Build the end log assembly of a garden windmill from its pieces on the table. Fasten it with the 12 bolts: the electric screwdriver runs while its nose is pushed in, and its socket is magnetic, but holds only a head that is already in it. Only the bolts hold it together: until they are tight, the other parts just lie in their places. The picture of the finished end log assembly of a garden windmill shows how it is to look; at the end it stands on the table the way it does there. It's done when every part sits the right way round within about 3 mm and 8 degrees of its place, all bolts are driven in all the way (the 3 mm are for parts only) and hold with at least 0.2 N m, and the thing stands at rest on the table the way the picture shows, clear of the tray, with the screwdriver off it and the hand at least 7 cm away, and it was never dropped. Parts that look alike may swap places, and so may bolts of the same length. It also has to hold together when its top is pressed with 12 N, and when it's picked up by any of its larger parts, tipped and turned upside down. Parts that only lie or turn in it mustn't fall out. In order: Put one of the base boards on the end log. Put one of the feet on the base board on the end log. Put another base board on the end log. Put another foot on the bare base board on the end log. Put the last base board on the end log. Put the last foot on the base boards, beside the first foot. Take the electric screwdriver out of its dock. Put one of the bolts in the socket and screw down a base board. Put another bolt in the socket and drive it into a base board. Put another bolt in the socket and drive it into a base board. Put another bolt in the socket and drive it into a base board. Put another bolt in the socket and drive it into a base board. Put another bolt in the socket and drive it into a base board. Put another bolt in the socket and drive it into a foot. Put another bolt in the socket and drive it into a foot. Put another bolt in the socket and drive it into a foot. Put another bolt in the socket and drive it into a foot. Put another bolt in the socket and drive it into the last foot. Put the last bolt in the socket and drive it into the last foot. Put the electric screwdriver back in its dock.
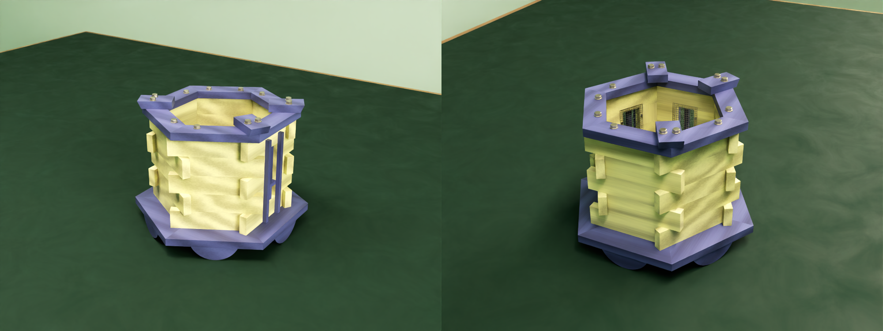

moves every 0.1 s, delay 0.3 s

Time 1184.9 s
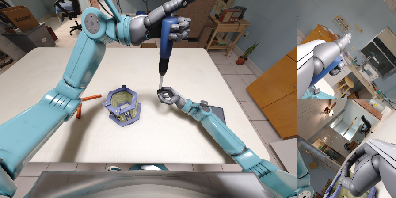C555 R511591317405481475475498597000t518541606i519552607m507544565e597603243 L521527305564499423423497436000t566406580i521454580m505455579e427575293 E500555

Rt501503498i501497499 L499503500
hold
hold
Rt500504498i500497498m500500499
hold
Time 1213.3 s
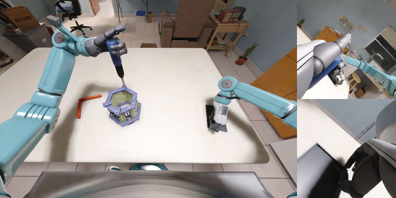C555 R584629298491599494475492404002t518534607i518559608m506543574e622565267 L478544323564503423423498436000t567406580i522455579m505456579e409578285 E500555

Le529521498
hold
hold
hold
L500507502
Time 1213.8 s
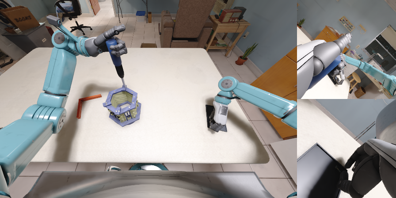C555 R584629299491599494475492404002t518534607i518559608m506543574e622565267 L478544323564502423423499436000t567406580i522455579m505456579e413581285 E500555

L500503502
L504501500497500501500
L512502494501500506500
L521506488505500511500
L526510485507500514500
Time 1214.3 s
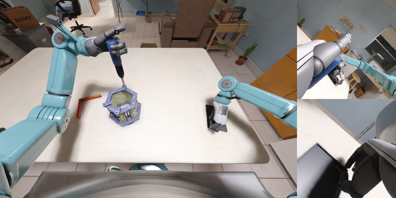C555 R584629298491599494475492404002t518534607i518559608m506543574e621565267 L478544323564502423423497436000t567406580i522455579m505456579e416582285 E500555

L528513484508500515500
L528516484508500515500
L523514487506500513500
L513509493503500507500
L504502498501499502500m500500495
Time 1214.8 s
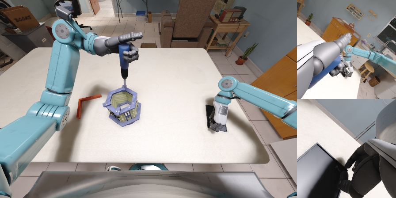C555 R584629298491599494475492404002t518534607i518559608m506543574e622565267 L490548316560526425425488435000t567406580i522455579m505456579e416580287 E500555

L499495500
L496487502498500496500
L493481504494500491500
L490478506492500486500
L487479507491500484500
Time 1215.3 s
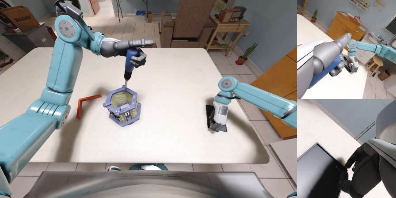C555 R584629298491599494475492404002t518534607i518559608m506543574e622565267 L495550313558534426426484434000t566406580i522455579m505457579e417578288 E500555

L488480507491500485500
L490481506492500487500
L493486504494500490500
L496493502
hold
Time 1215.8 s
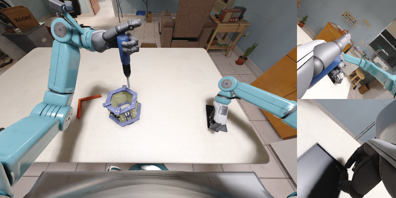C555 R584629298491599494475492404002t518534607i518559608m506543574e622565267 L489538316564507423423494436000t566406580i522456579m505457579e418581287 E500555

L500499500500501500500
hold
L500500500501500500500
hold
hold
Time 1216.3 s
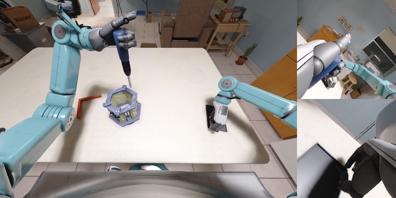C555 R584629298491599494475492404002t518534607i518559608m506543574e622565267 L488535317563499423423496437000t566406580i522456579m505457579e420582287 E500555

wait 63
R501500500
R503500500
R505500499
R506500499
R505500499
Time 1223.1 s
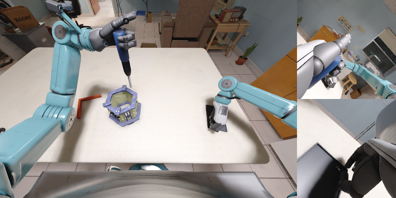C555 R584629298491599494475492404002t518534607i518559608m506543574e622565267 L488535317564499423423497437000t566406580i522456579m505457579e420582286 E500555

hold
R500502500
R500504500
R500505500
R500505500
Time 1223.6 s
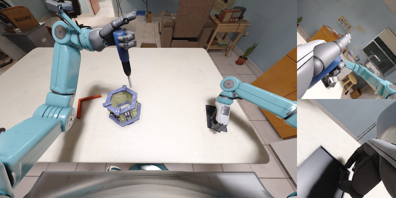C555 R586629298491599494475492404002t518534607i518559608m506543574e622564266 L488535317564499423423497437000t566406580i522456579m505457579e420582286 E500555

R500504500
hold
hold
hold
hold
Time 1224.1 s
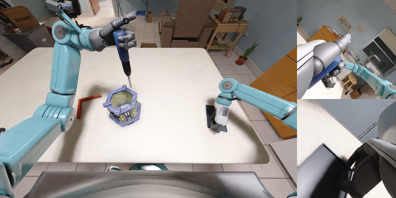C555 R586631298491599494475492404002t518534607i518560608m506543574e622565266 L488535317564499423423497437000t566406580i522456579m505457579e420582286 E500555

hold
hold
Ri500501501
R500501500
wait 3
R500501501
R500501502t500502500i500498501
R501501502t500502499i500498499
Rt500504498i500496498m500500498
R500500501500500499500t500506497i501494497m500500497
R500500502500500498500i501495498m500500497
R500501503499499496500m500500497
R501501504498499494500t500497502i500503502m500500502
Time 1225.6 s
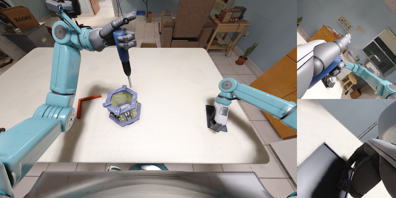C555 R586632299492599494475492404000t518537606i519557607m506543573e621566267 L488535317564499423423497437000t566406580i522456579m505457579e420582286 E500555

R501501504498500493500i499503502
R501502504499500493500i499503502m500500502
R500502504501499493500m500501502
R500502504503499492500
R501502504503500491500
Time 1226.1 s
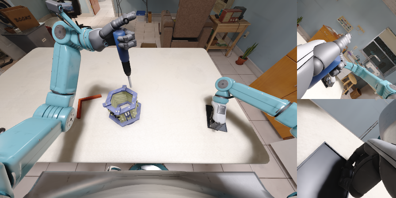C555 R587632301501600491475492404000t518538606i519556607m506543573e618567270 L488535317564499423423497437000t566406580i522456579m505457579e420582286 E500555

R502502504503500492500t500496501i500502500
R501502503503500495500i500503500
R501501501t500496501
Rt499496502
Ri499502501
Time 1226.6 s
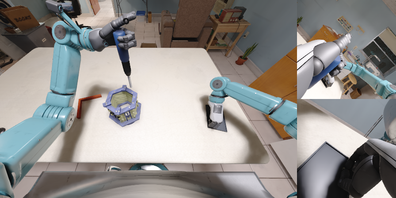C555 R588632303514599495475499403000t518537606i518557607m506544574e617567272 L488535317564499423423497437000t566406580i522456579m505457579e420582286 E500555

R500501500
Rt500501500i499500500
Rt500503499i500497499m500500498
R500501500t501506498i501495498m500500497
Rt501505498
Rm500500497
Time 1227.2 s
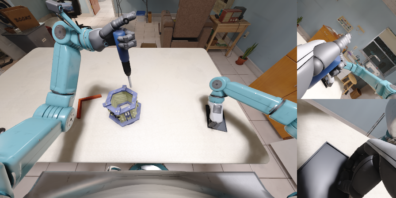C555 R588632303516599497475501403002t518535606i518559607m506544574e617567272 L488535317564499423423497437000t566406580i522456579m505457579e420582286 E500555

Rt500502499i500498499m500500497
R500501500t500502499m500500497
Ri500498500m500500497
R500500500t500502500i500498500m500500497
Rm500500497
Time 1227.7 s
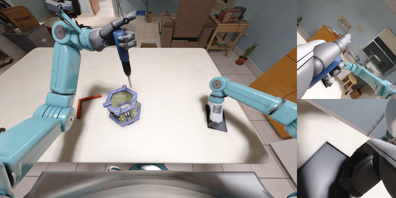C555 R588633303515599497475501403000t518540604i519555605m507544569e617567272 L488535317564499423423497437000t566406580i522456579m505457579e420582286 E500555

Rm500500497
Rt500500501i500499501e490531488
Ri500500501
Rt500499501m500500502
R501502499m500500503
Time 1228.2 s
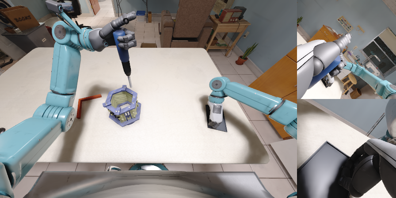C555 R588632304515599497476501403000t518541605i519554606m507544565e616571271 L488535317564499423423497437000t566406580i522456579m505457579e420582286 E500555

Rm500500504
R500501500m500500504
Rt499499501m500500504
Rt500501500
Rt500502499i500498499m499500500
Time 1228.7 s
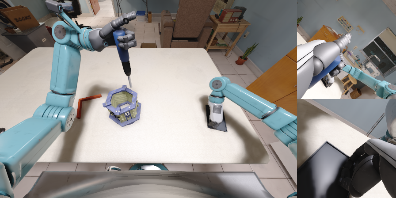C555 R588633303515599497475501403000t518540605i519554607m507544568e615574269 L488535317564499423423497437000t566406580i522456579m505457579e420582286 E500555

Rm500500497
hold
Ri500498500m500500497
Rm500500498
hold
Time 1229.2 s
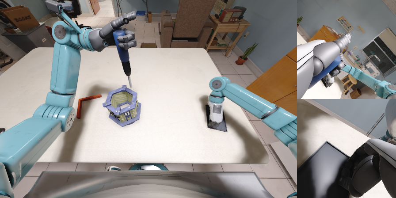C555 R588633303515599497475501403000t518540605i519554606m506544568e615574269 L488535317564499423423497437000t566406580i522456579m505457579e420582286 E500555

hold
Rt500503499m500500499
Ri501498499m500501498
hold
Rm500501498
Ri500497499m500500498
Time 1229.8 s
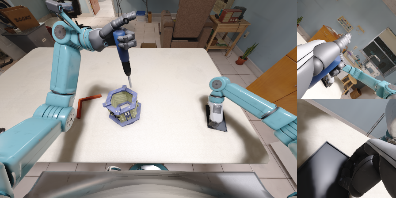C555 R588632303515599497475501403000t518540605i519554607m507544566e615574269 L488535317564499423423497437000t566406580i522456579m505457579e420582286 E500555

hold
hold
hold
hold
hold
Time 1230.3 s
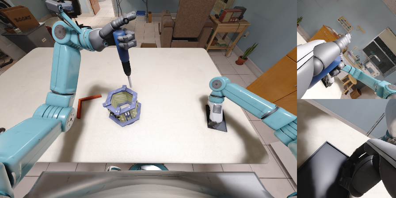C555 R588632303516599497475501403000t518541605i519554607m507545563e615574269 L488535317564499423423497437000t566406580i522456579m505457579e420582286 E500555

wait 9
L502497499
R500499500 L506493498
R500495499 L512488496
R500490499499501499500e503493502 L519481494
R499487500498504498500t500503499 L525475491
R497486501497508496500e501489508 L530470488501500501500
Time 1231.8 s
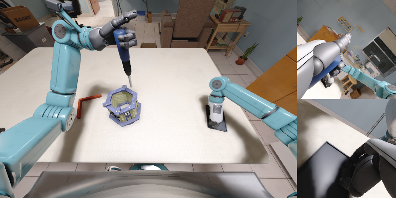C555 R588632303515599497475501403000t518541605i519554607m507545563e615574269 L489533317563499423423497437000t566406580i522456579m505457579e421581288 E500555

R494487502496513493500i501497498e499488511 L534471486
R491488504494518490500e495491514 L538476485e510483513
R489490505492523489500e491494516 L539484486e504483511
R488491505491525488500i500496498 L535491487e502485508
R488492505490526487500 L529495489500499501500
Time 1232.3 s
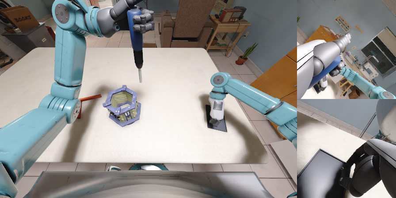C555 R587625303523597489461499408000t518541606i519554607m507545563e615569274 L505520311563500422422496437000t566406580i522456579m505457579e428574294 E500555

R489492505488526488500e489498513 L520499492e502493504
R489491505487526489500 L512500496
R490491505487527491500e492497509
R491491505486527492500
R491491505485526494500 L500500500
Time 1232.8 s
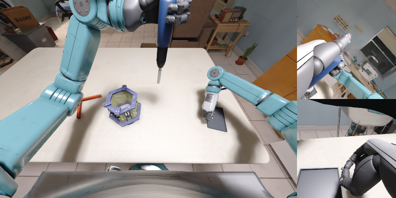C555 R581621305531587462426497432000t518541606i519553607m507545563e610568280 L520517306563500423423496437000t566406580i522456579m505457579e430569297 E500555

R491492504484526495500
R492493503484526497500
R492493503484526499500
R493492503484527500500
R493492502484527501500e512504488
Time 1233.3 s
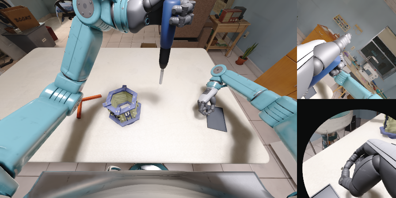C555 R574615304512566426402496482000t518541606i519553607m507545563e605570280 L520517304563500422422496437000t566406580i522456579m505457579e429569296 E500555

R494493502484526503500
R494493502484526505500
R494493501485527507500
R493492500486527508500
R492492500486527509500
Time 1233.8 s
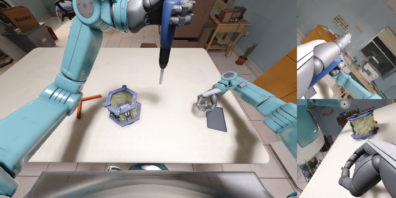C555 R569610305470541414405496531000t518541606i519553607m507545563e610573273 L520517304563500422422496437000t566406580i522456579m505457579e429569296 E500555

R490492500487527511500e517510461
R490492500488527512500e513515456
R490491499489526513500e509517452
R489490498490526514500e504518450
R486488499492525513500e498519451
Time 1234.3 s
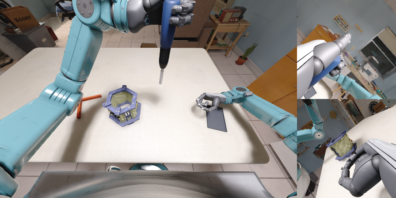C555 R562605306427511433432496573000t518541606i519553607m507545563e619578253 L520517304563500422422496437000t566406580i522456579m505457579e429569296 E500555

R481486500494521511500e491520458
R474484502496516509500e485522468
R466484504497510506500e478525480
R459487506499505504500e472527491
R453491507500502502500e471526501
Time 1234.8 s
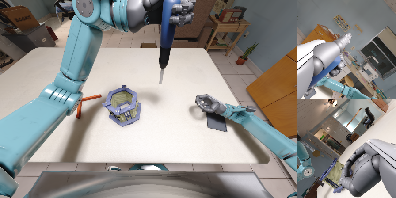C555 R556598309407487465466497594000t518541606i519553607m507545563e620585237 L521517305564500423423496436000t566406580i522456579m505457579e430569297 E500555

R449495508500501500500t501504499
R447499509
R448500508
R453500507
R463501507t500503498
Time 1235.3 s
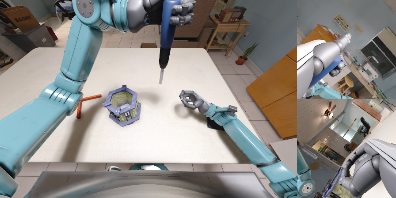C555 R533591313405480475475498597000t518541606i519553607m507545563e607598233 L521517306564500423423496436000t566406580i522456579m505457579e430569297 E500555

R475502505
R486501503
R494500501
hold
hold
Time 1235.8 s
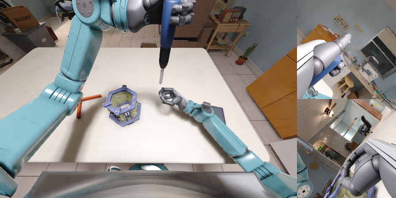C555 R511591317405480475475498597000t518541606i519553607m507545563e596603242 L521517306564500423423496436000t566406580i522456579m505457579e430569297 E500555

hold
hold
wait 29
L500502499501502500500
L499506498501505500500
L497512497501508501500e499501499
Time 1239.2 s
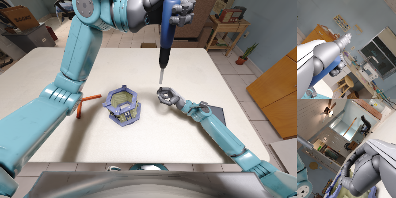C555 R510592317405481475475498597000t518541606i519553607m507545563e596603242 L521517306564500423423496436000t566406580i522456579m505457579e430569297 E500555

L495516496501511501500e496499500
L494518496501512500500
L495519497501512500500
R500500500 L496518498502510500500
L497517498502508501500
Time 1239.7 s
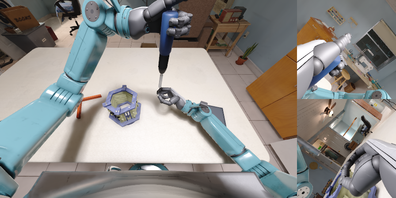C555 R510592317405481475475498597000t518541606i519553607m507545563e596603242 L518524304551501414414496449000t566406580i522456579m505457579e430570297 E500555

L498513499
L500507499
L500503499
hold
hold
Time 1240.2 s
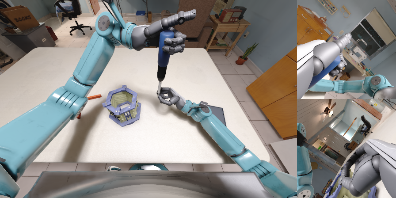C555 R510592317405481475475498597000t518541606i519553607m507545563e596603242 L517531303541502409409496459000t566406580i522456579m505457579e432573296 E500555

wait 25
R501499499
R501498499
hold
R500499499
hold
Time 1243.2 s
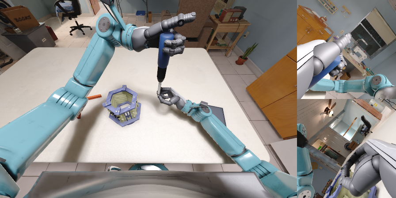C555 R510591317405481475475498597000t518541606i519553607m507545563e596603242 L517532303541502409409496459000t566406580i522456579m505457579e432573295 E500555

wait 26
R501498500
R501495501
R501494501
R500494500
R500495500
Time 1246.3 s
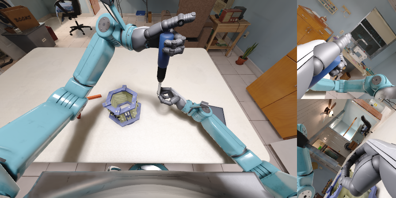C555 R511591316405481475475498597000t518541606i519553607m507545563e597603242 L517532303541502409409496459000t566406580i522456579m505457579e432573295 E500555

R500497500
R500498500t500504497
hold
hold
R499499499
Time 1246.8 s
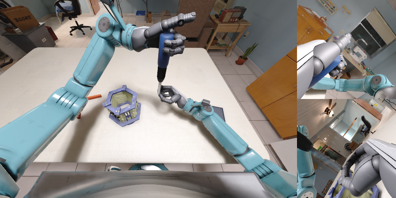C555 R511588317405481475475498597000t518541606i519553607m507545563e598602243 L517532303541502409409496459000t566406580i522456579m505457579e432573295 E500555

hold
R500499499
R502499500t501504498
hold
hold
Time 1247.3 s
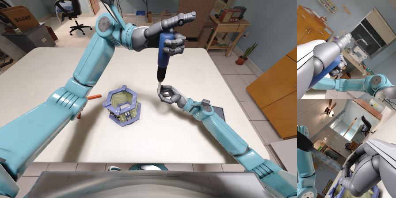C555 R511588317405481475475498597000t517541606i519553607m507545563e598602243 L517532302541502409409496459000t566406580i522456579m505457579e432573295 E500555

R499498500 L500500500500501500500
hold
R499499500
R499501500
R500503500
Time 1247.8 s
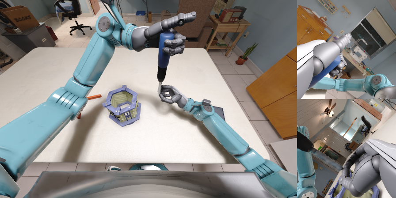C555 R511587317405481475475498597000t517541606i519553607m507545563e598602243 L517531302540502409409496460000t566406580i522456579m505457579e433573296 E500555

hold
hold
hold
hold
L500499500
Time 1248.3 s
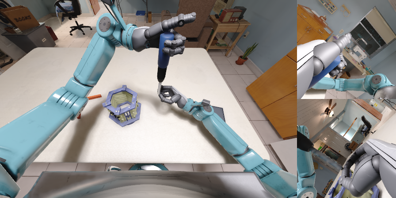C555 R511588317405480475475498597000t518541606i519553607m507545563e598602243 L517532303540502409409496460000t566406580i522456579m505457579e433573296 E500555

R500501500
R500502500e501499500
R500504500
R500505500
R500505499
R500504500
R500503500
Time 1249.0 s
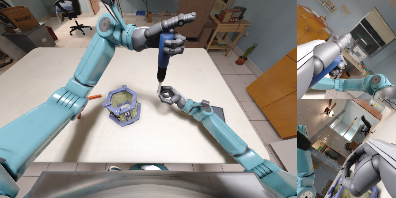C555 R511590317405481475475498597000t518541606i519553607m507545563e597602243 L517532303540501409409496460000t566406580i522456579m505457579e433573296 E500555

hold
hold
hold
hold
hold
hold
R500500500
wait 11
Ri501497499
hold
hold
hold
